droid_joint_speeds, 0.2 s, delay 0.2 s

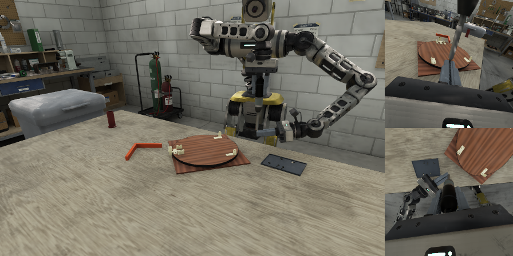R joints 105 -8 -98 76 -73 84 -98, 394 119 276, 0 0 -100, 0 -100 0, 31. L joints 20 58 -59 96 -15 38 -125, 391 130 99, 31 -94 -15, -95 -31 0, 2. Torso joints 439. Base. Camera 1280 328 481, -80 -47 -37, -49 87 -4

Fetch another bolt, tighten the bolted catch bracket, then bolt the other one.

[-0.03, 0.00, -0.03, 0.01, -0.03, -0.03, 0.01, 0.81, 0.00, 0.00, 0.00, 0.00, 0.00, 0.00, 0.00, 1.00, 0.000, 0.000, 0.000, 0.00]
